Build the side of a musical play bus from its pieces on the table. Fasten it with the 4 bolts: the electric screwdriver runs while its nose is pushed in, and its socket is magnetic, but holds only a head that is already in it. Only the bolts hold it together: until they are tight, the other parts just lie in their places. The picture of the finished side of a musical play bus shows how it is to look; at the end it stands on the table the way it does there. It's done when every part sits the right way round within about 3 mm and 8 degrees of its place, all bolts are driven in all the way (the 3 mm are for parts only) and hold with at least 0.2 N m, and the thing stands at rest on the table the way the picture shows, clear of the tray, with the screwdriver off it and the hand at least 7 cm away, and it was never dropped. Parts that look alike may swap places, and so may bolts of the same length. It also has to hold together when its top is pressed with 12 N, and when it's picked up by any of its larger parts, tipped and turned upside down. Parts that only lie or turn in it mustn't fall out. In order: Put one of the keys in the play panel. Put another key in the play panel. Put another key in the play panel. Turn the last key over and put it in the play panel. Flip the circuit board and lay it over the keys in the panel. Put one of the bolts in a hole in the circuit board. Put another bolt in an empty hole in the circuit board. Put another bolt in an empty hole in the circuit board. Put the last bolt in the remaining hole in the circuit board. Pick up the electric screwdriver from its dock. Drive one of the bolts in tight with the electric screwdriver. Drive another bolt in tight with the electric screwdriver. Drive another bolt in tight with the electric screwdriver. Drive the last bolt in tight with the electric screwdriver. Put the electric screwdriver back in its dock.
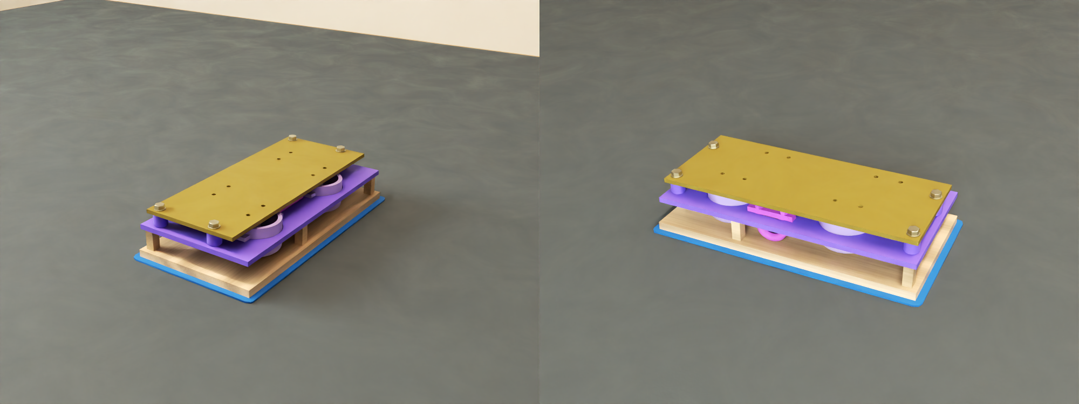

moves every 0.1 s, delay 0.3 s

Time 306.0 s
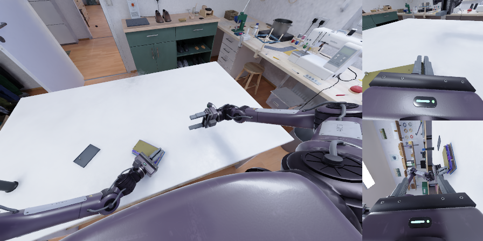C554 R510624334406499466499600500078e610570298 L474654312557523579578515439006e383589234

hold
hold
hold
hold
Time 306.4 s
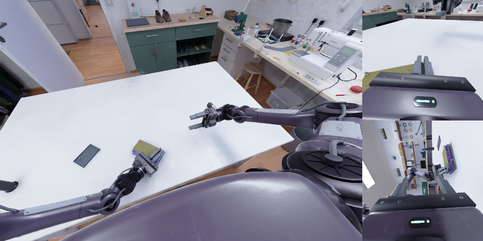C554 R510624334406499466499600500078e610570298 L474654312557523579578515439006e383589234

hold
hold
hold
hold
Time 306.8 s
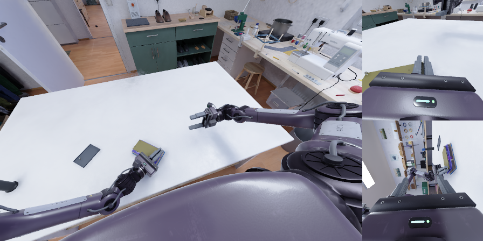C554 R510624334406499466499600500078e610570298 L474654312557523579578515439006e383589234

hold
hold
hold
hold
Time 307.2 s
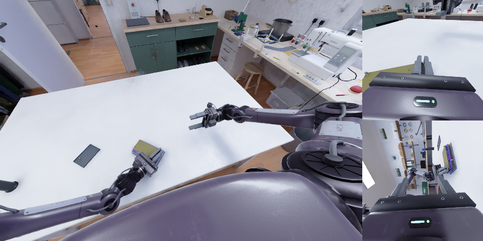C554 R510624334406499466499600500078e610570298 L474654312557523579578515439006e383589234

hold
L500499499500500500514
L500499499500500500505
hold
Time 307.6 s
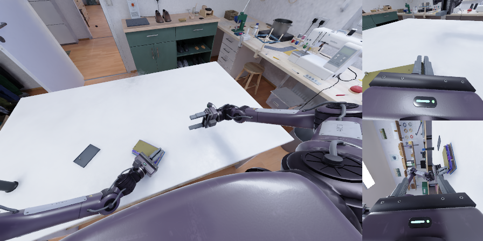C554 R510624334406499466499600500078e610570298 L474654312557523579578515439006e383589234

hold
hold
hold
hold
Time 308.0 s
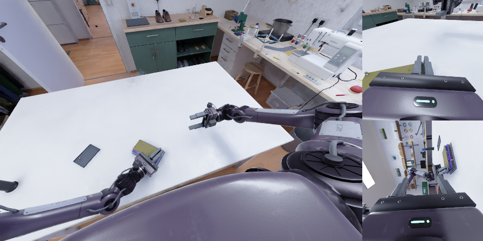C554 R510624334406499466499600500078e610570298 L474654312557523579578515439006e383588234

hold
hold
hold
hold
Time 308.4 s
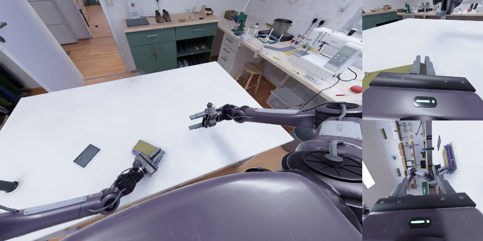C554 R510624334406499466499600500078e610570298 L474654312557523579578515439011e383588234

hold
hold
hold
hold
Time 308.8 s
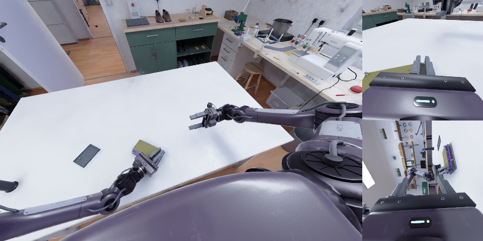C554 R510624334406499466499600500078e610570298 L474654312557523579578515439011e383588234

hold
hold
hold
hold
